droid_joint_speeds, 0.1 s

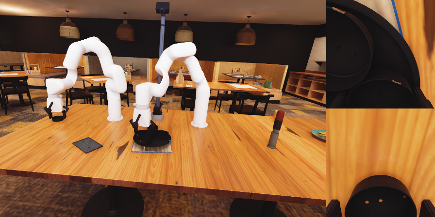R joints -33 15 -39 141 21 28 81, 169 -725 26, 0 -1 -100, 15 -99 1, 89. L joints 95 28 -47 122 30 42 17, 373 -48 56, 0 0 -100, -21 -98 0, 72. Camera 1243 126 488, -95 -6 -30, -8 100 4

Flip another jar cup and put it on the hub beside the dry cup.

[-0.01, 0.00, 0.01, 0.00, 0.00, 0.00, -0.04, 0.01, -0.01, -0.01, 0.01, 0.01, 0.01, -0.02, -0.02, 0.29]
